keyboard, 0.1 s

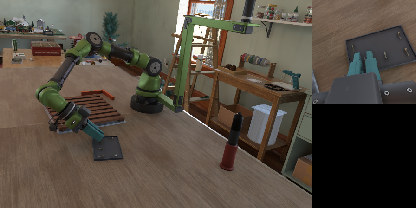R -158 443 796, 75 65 12, 17 0 -99, 12. Camera 476, 4 36 93, 99 -11 0

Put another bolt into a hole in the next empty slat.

> f3
